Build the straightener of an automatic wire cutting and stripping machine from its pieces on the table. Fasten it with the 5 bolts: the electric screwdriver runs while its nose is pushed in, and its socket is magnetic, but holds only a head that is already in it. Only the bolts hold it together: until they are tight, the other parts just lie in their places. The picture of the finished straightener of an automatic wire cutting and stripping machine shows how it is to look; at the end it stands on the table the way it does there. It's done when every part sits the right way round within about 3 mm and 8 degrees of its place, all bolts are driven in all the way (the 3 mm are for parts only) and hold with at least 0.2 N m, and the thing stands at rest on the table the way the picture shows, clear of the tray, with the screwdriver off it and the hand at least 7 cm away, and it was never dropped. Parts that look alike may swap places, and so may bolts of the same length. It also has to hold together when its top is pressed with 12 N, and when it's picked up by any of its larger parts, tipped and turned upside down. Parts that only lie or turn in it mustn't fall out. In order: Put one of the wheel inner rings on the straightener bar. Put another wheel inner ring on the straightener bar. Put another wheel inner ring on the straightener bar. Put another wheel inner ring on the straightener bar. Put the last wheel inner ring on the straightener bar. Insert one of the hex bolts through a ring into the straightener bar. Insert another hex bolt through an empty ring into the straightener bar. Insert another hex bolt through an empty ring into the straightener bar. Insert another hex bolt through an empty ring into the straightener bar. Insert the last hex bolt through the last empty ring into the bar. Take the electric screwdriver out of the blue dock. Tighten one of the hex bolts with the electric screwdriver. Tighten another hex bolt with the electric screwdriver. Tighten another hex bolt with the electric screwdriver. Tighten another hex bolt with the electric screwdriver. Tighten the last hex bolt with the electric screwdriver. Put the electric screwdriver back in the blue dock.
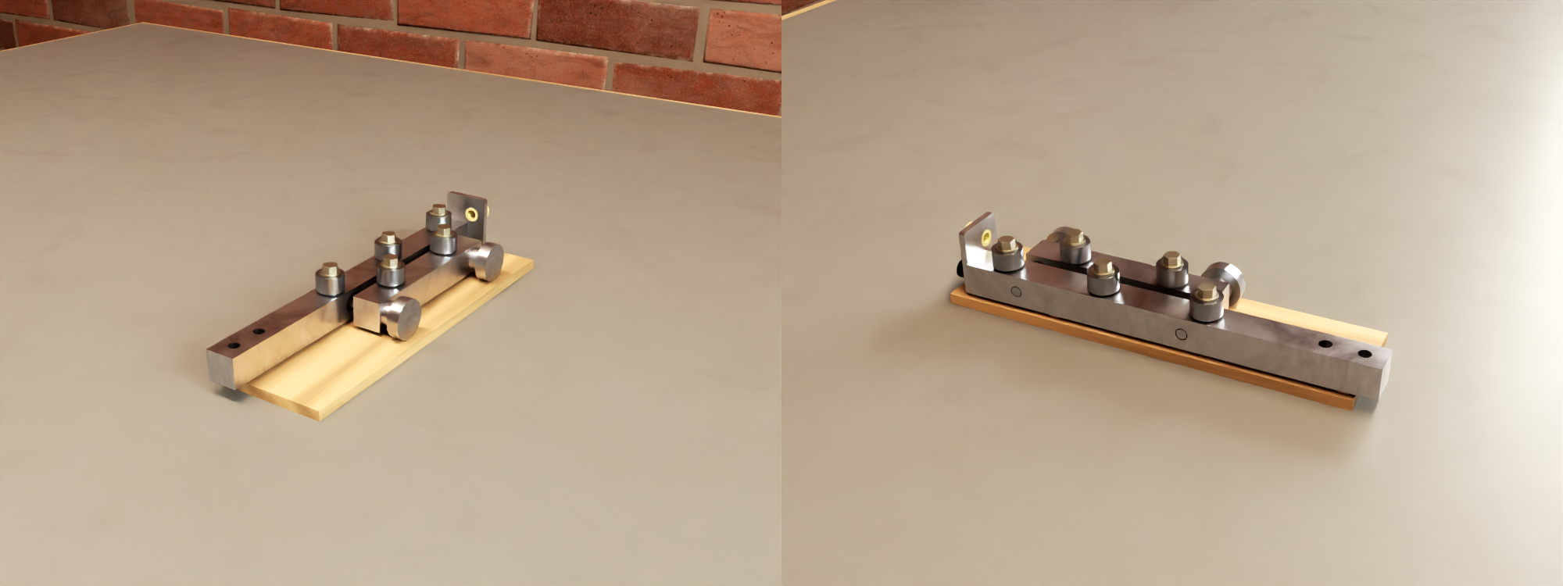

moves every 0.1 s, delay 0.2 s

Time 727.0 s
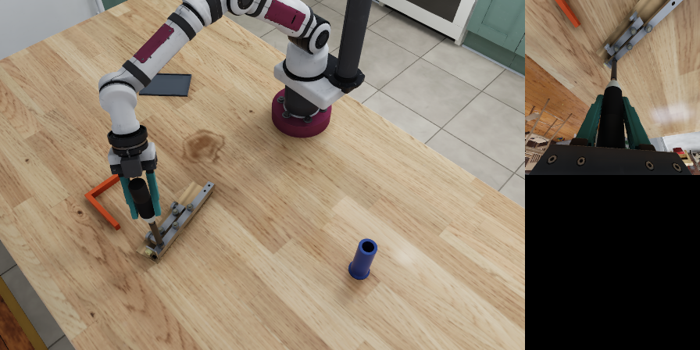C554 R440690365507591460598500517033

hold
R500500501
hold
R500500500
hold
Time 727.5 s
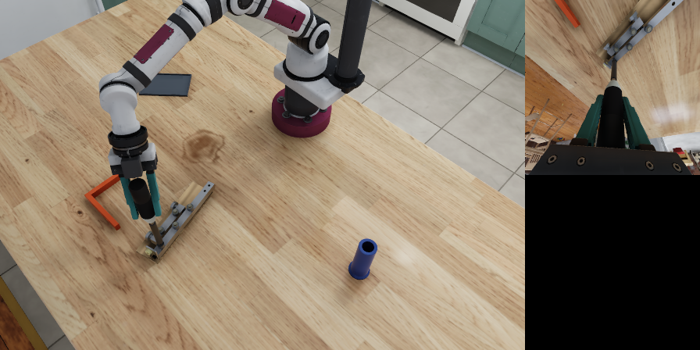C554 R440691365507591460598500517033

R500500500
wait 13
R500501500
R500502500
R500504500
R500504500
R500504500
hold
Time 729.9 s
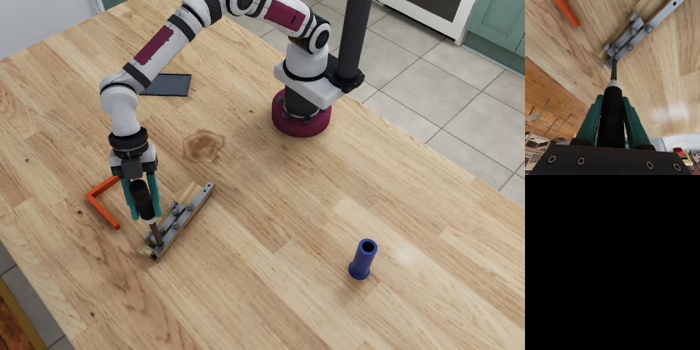C554 R440692365507591460598500517033

R500504500
hold
R500504500
R500504500
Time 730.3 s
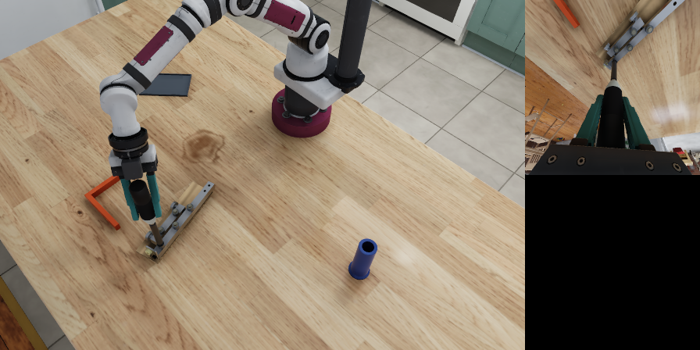C554 R440692365507591460598500517033

R500505500
hold
hold
R500504500
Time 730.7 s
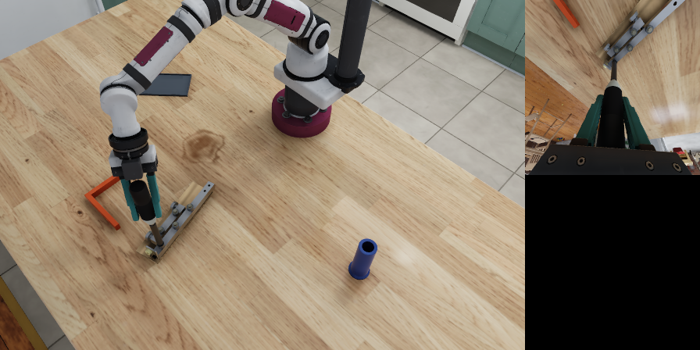C554 R440693365507591460598500517033

R500505500
hold
R500505500
hold
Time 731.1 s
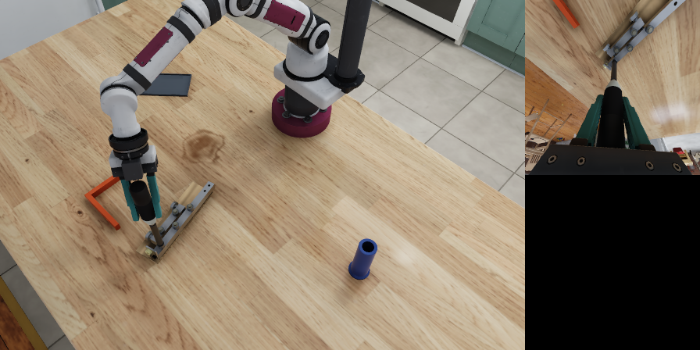C554 R440693365508591460598500517033

R500505500
hold
R500505500
hold
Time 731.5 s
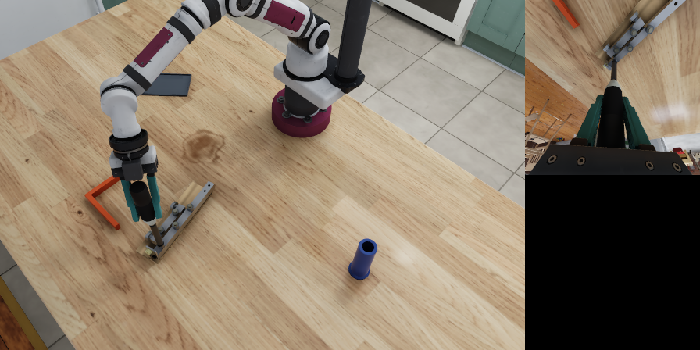C554 R440693365508591460598499517033

R500505500
R500506500
hold
hold
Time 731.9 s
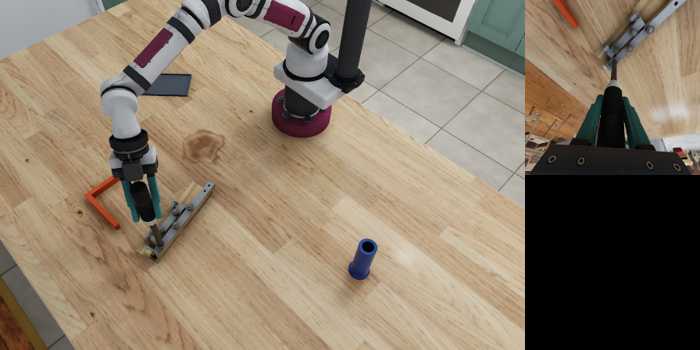C554 R440693365508591460598499517033

hold
hold
hold
hold
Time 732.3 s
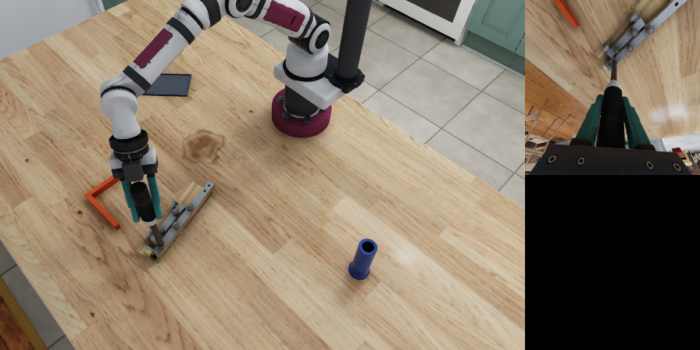C554 R440694365508591460598500518033

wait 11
R500504500
R500500500
R500497500500498500500
R501498500500497500500
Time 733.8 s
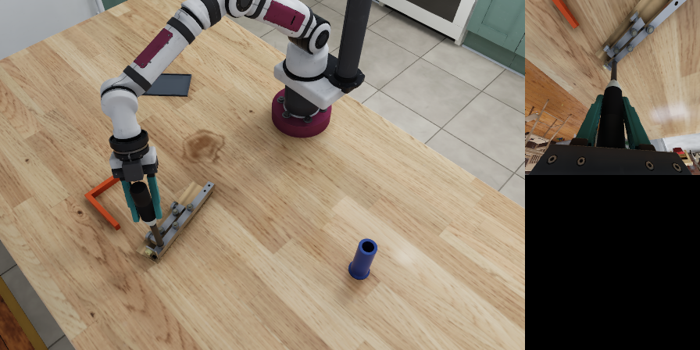C554 R440693365508591460598500517033

R501498500
R500496500500498500500
R500495500500498500500
R500495500
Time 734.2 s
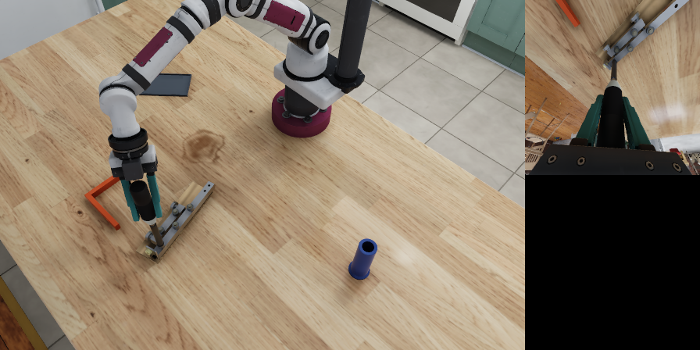C554 R440693365509591460598500520033

R500496500
hold
hold
hold
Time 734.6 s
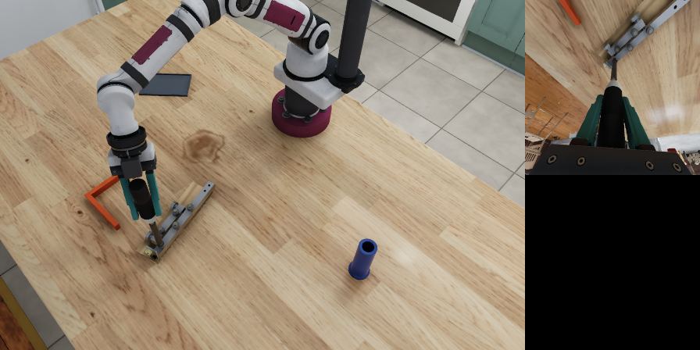C554 R440691365509591460598500522033

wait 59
R500498500
R500493500
R500486500
R504481499
R512477498
R525476497500499500500
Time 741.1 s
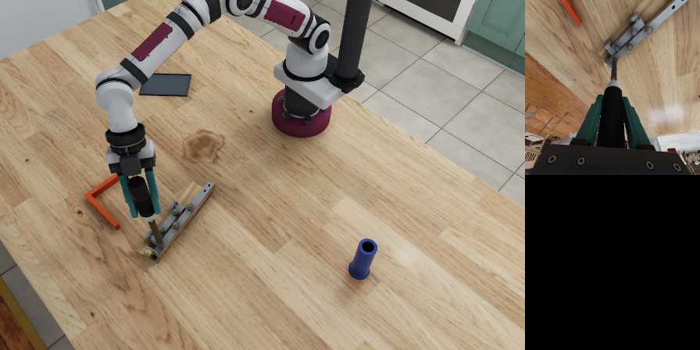C554 R440688365509591460598500522033

R539477497
R547480496
R550484495
R551488494501499499500
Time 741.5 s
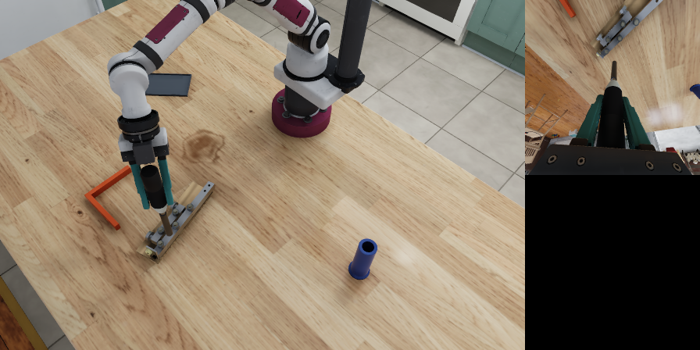C554 R451678364508591460598501522033

R550490494
R550491494
R552492494
R553492494
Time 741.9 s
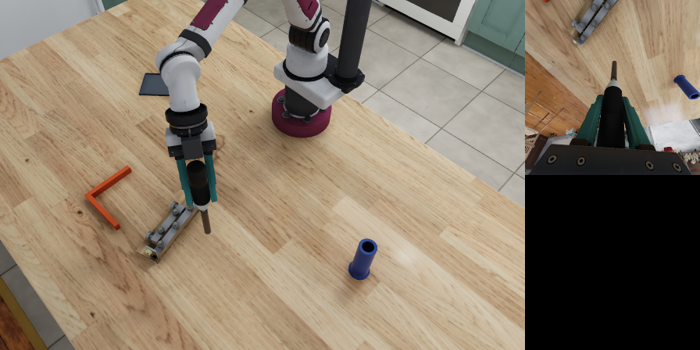C554 R472673361508591460597501522033

R554493494501499499500
R554495495
R553497495500499499500
R554497495
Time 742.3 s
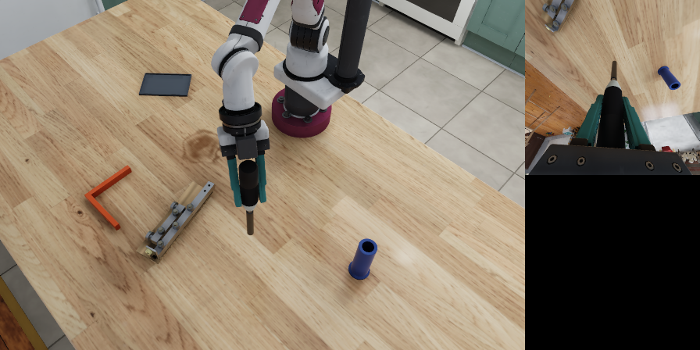C554 R495670359508592461597501523033

R555497495500499499500
R554496494
R553496493500499499500
R552498493
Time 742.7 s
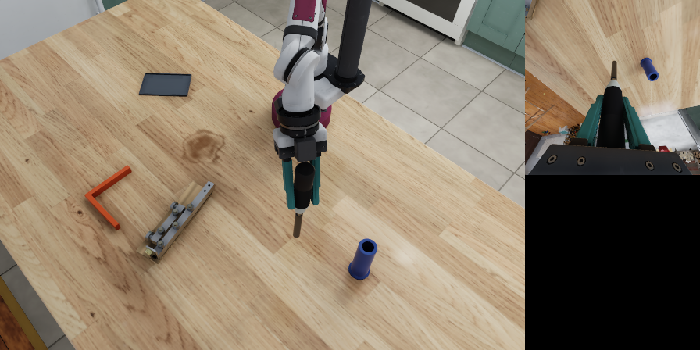C554 R519668357509592461597501524033

R550499494500499499500
R545501495
R538504496
R525508498
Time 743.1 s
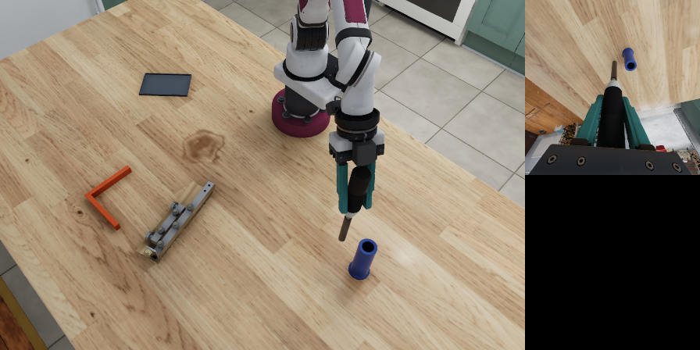C554 R542667354509592461597501524033

R511512499
R503509500
R501503500
hold
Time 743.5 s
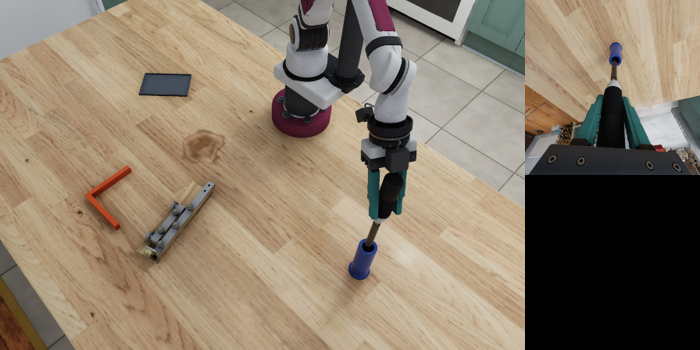C554 R553671353510591461597500525033

hold
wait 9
R500503501
R499507502
R499513502
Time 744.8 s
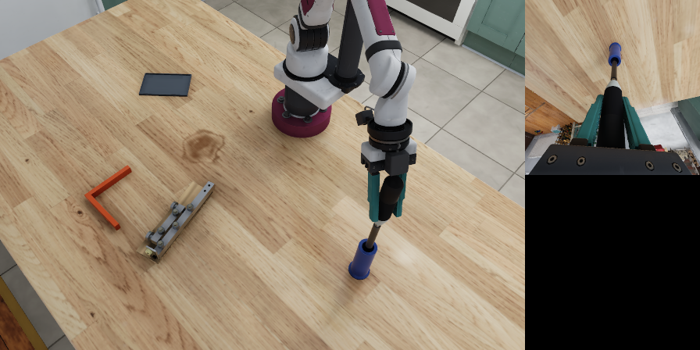C554 R553672353510591461597500525033

R499518501
R500524500
R500528500
R500529501
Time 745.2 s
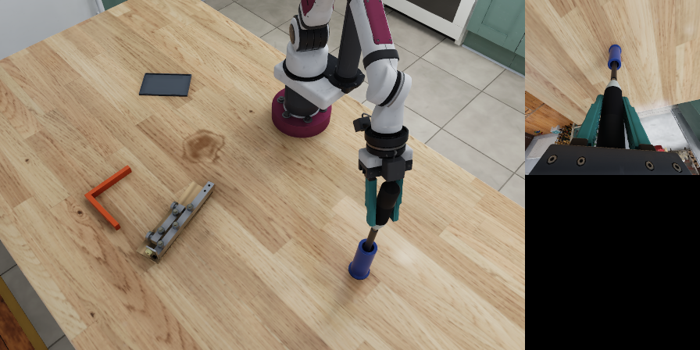C554 R553678354510591461597500525033

R499528501
R499525501
R500521501
R500516500
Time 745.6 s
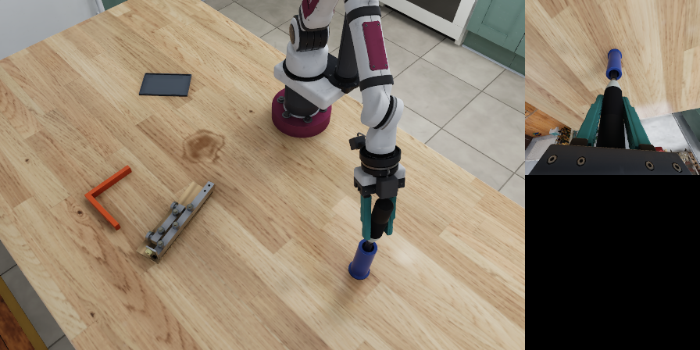C554 R553691354510591461597500525033

R500511500
R500507501
R500504500
R500503500
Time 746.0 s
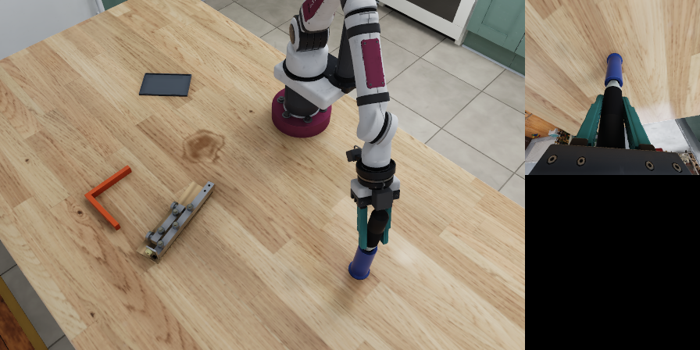C554 R553699354510591461597500525033

hold
R500501501
hold
hold
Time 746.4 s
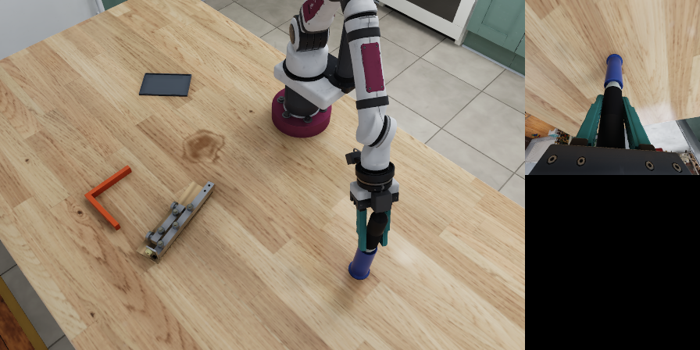C554 R553701354510591461597500525033

R500500501501500500500
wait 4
R500501501501500500523
hold
hold
R500500500500500500500
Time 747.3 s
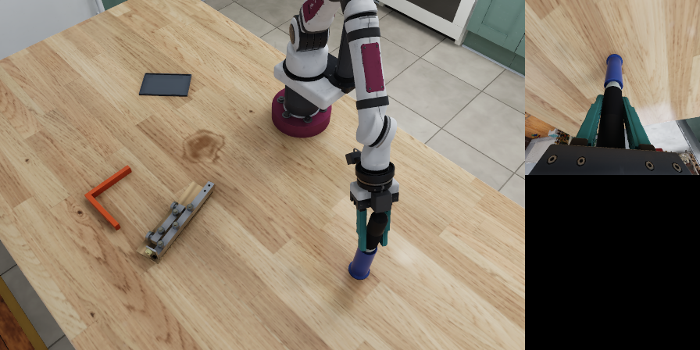C554 R553701354510591461597500525040

R500499501
R499496504
R498491509
R496484515
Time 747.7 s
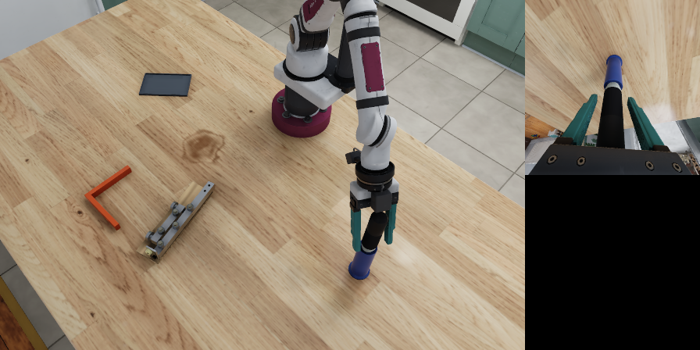C554 R553700354510591461597500525056

R495478521
R495474525
R495474526
R496478523
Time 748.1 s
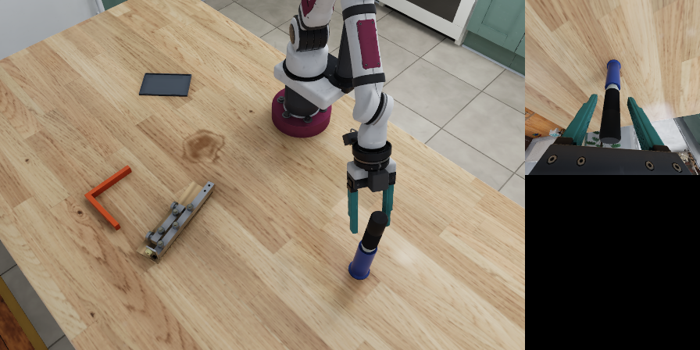C554 R551693362510591460597500525056

R496483518
R498490509
hold
R500500500
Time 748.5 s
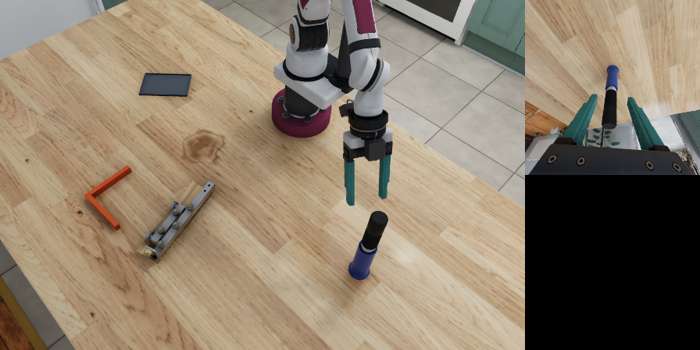C554 R549684370510591460597500525056

hold
hold
hold
hold
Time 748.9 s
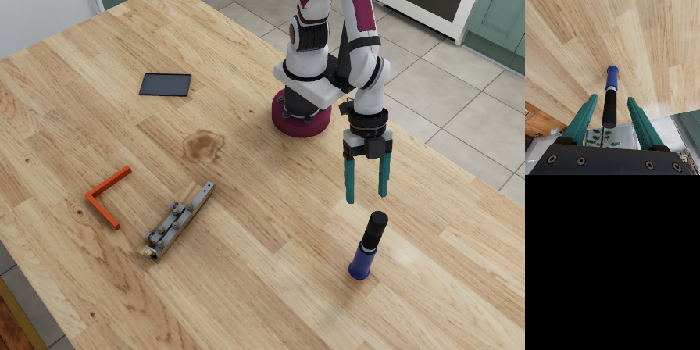C554 R549684371510591461597500525056

hold
hold
hold
hold
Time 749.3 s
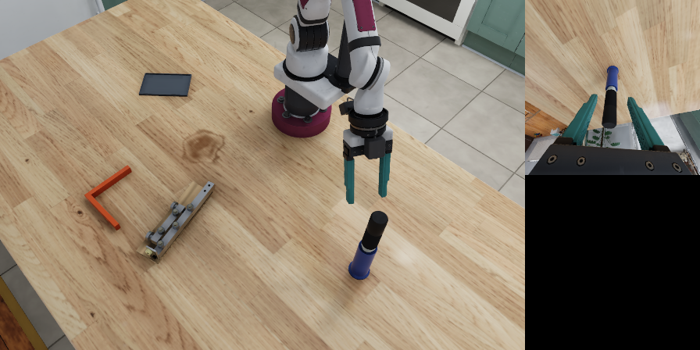C554 R549684371510592461597500525056

done
